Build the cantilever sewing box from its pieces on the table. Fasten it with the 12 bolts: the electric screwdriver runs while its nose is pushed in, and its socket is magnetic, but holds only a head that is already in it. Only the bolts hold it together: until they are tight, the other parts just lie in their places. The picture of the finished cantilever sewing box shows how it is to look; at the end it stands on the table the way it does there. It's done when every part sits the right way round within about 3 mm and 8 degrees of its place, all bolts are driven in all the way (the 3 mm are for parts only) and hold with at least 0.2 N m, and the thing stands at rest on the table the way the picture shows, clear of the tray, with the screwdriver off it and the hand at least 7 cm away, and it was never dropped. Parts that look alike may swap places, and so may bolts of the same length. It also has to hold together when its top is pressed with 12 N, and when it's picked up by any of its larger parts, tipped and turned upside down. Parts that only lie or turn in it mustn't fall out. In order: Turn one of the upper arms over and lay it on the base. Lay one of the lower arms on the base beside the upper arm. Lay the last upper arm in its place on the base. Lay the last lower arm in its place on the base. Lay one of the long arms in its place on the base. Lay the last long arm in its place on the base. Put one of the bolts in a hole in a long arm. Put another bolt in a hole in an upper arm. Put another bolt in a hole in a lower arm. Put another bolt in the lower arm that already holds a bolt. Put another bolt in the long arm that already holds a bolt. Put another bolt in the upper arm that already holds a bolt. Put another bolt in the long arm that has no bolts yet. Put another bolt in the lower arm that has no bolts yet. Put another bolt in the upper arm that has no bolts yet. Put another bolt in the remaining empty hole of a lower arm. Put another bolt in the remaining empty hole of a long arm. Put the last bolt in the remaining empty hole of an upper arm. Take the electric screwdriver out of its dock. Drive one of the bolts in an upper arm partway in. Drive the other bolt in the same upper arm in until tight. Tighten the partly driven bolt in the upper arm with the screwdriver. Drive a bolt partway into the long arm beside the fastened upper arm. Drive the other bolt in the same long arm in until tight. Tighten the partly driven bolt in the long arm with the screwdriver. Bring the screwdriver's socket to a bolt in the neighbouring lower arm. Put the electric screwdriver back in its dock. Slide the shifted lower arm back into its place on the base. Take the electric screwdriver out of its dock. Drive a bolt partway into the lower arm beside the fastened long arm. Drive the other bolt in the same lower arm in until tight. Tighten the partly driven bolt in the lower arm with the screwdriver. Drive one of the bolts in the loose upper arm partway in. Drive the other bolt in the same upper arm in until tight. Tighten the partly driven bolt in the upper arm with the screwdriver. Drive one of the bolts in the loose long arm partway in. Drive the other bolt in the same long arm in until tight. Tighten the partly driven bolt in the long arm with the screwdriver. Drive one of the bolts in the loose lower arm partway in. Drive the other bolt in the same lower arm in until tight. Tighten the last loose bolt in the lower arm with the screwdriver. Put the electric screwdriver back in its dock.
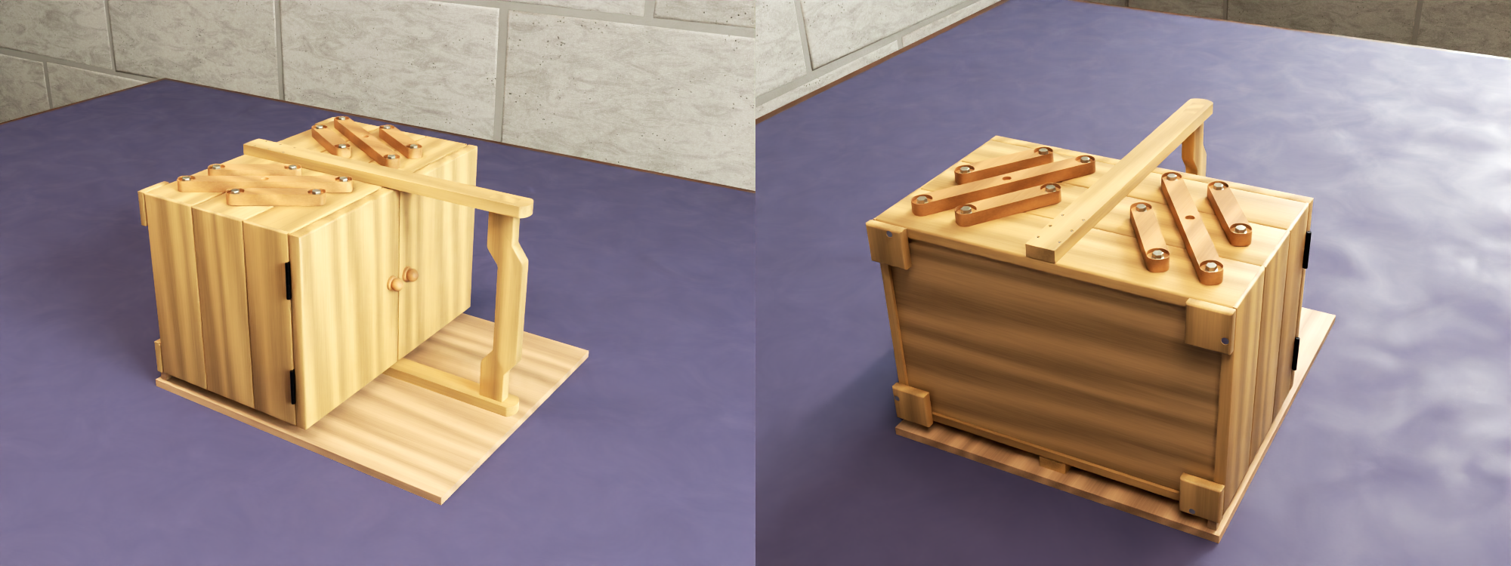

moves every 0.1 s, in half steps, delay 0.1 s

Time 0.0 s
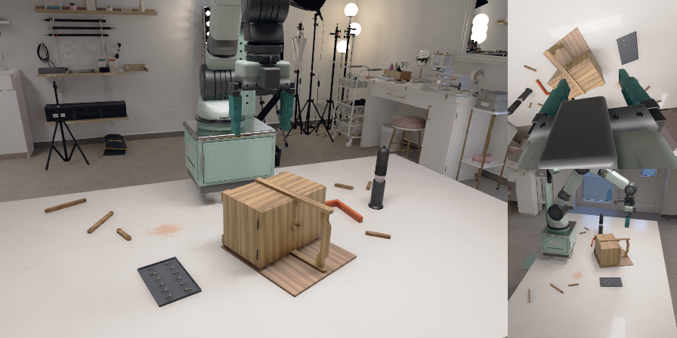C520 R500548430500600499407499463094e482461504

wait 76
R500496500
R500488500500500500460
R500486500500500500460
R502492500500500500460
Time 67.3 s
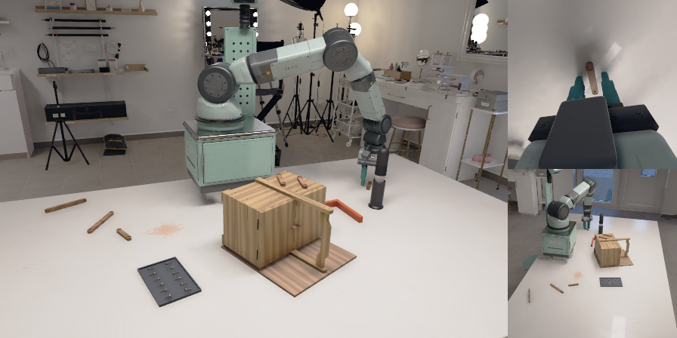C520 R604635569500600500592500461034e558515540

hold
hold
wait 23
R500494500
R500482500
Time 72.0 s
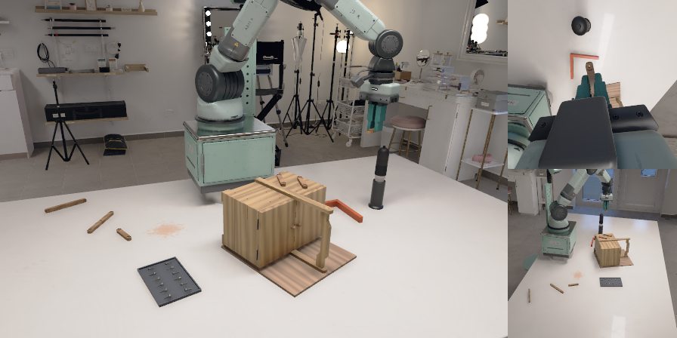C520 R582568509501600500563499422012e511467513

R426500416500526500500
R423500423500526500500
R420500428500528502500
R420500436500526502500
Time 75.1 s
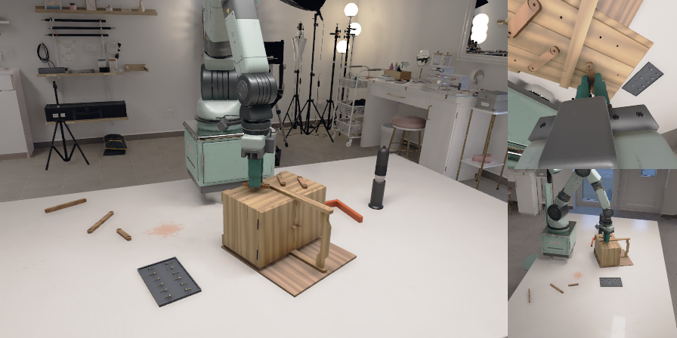C520 R499592465501600499476499403012e477462501

R497508503
R498510500
R500512500
R500510500
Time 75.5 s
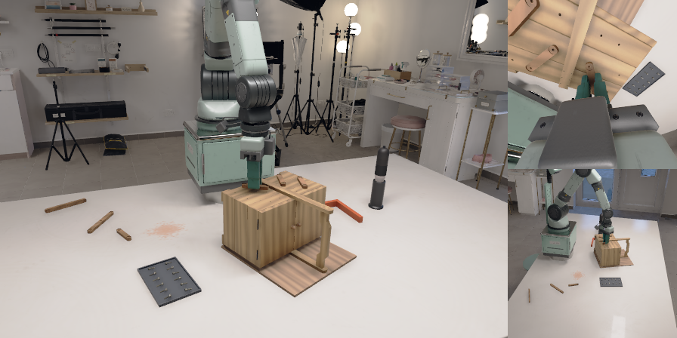C520 R498593465501600499476500403012e477463500

hold
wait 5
R502500500
hold
hold
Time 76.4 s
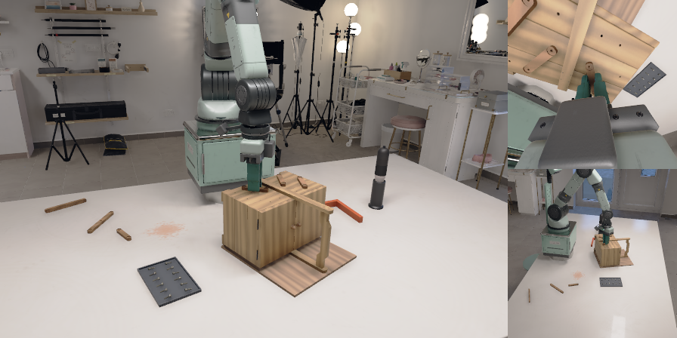C520 R498595465501600499476499403012e478464499

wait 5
R500500500500500500515
R500500500500500500508
hold
hold
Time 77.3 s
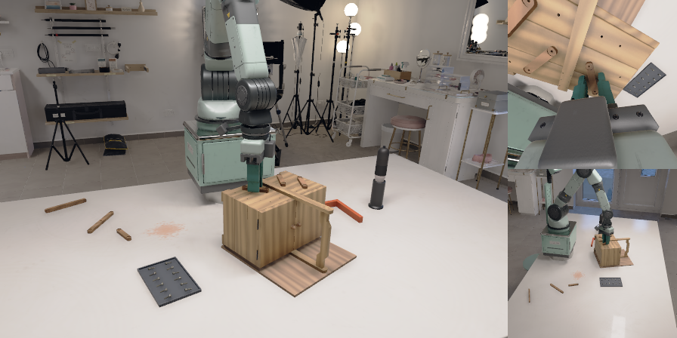C520 R498595465501600499476499403027e478464499

hold
R500494500
R500486500
R500470498
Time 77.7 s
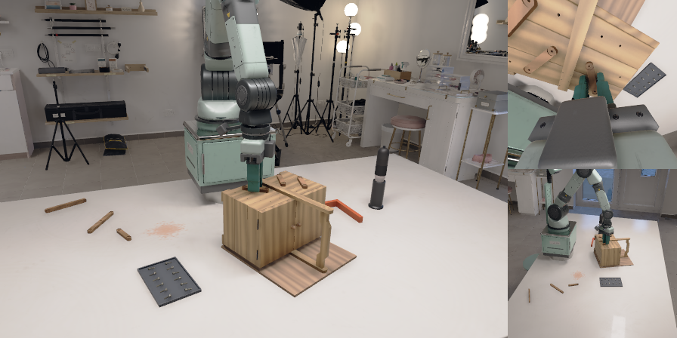C520 R498594465501600499476499403020e478463500

R496458499
R481464496500504500500
R463478492500508500500
R436492490500512500500
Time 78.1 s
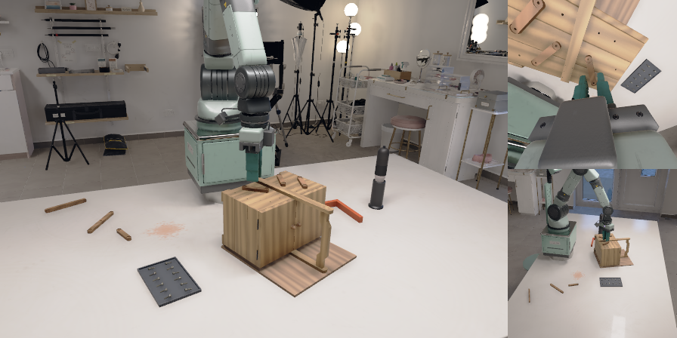C520 R497587465501600499475499403020e475460505

R411498489500516500514
R400500492500520500500
R395502497500520502500
R398508504500520502500
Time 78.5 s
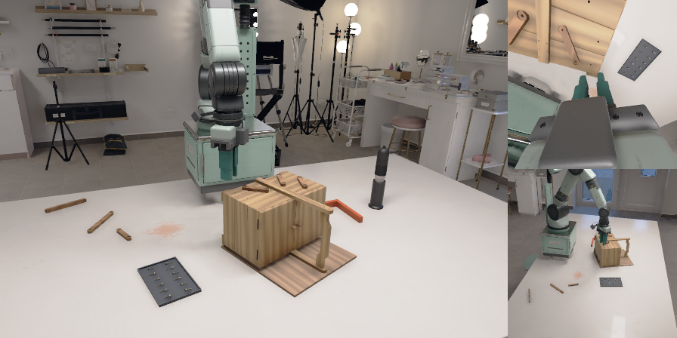C520 R479586463501600499464499407023e467459507

R395520509500520502500
R397538517500520500500
R401554524500520500500
R403564532500520502500
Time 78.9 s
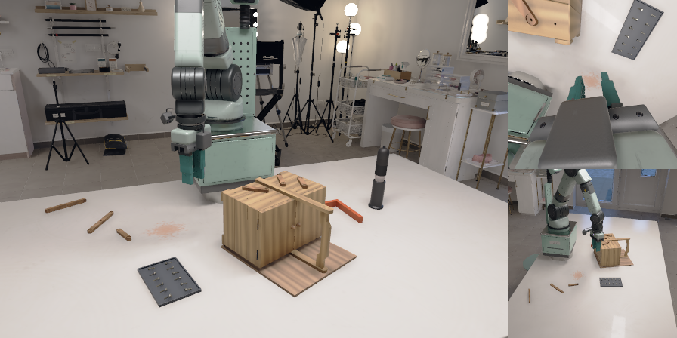C520 R458590465501600499451499413034e457461505

R404570538500520502500
R407572543500520502500
R414572546500520502500
R428572545500518500500
